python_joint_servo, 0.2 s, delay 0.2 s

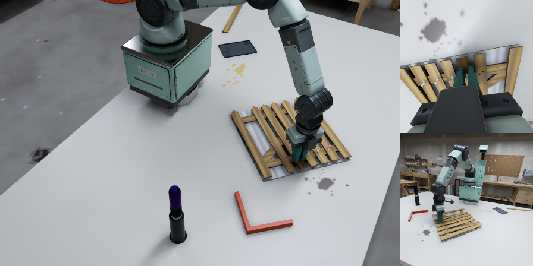R joints -1 63 -11 86 18 34 22, 537 -91 40, -1 0 -100, -67 -74 0, 11. Camera 681 -920 958, -36 59 -72, 85 52 0
arm.servo_j([-0.016, 1.092, -0.197, 1.506, 0.321, 0.586, 0.387])
arm.gripper.move(0.011)

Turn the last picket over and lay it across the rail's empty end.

arm.servo_j([-0.024, 1.028, -0.203, 1.544, 0.307, 0.612, 0.379])
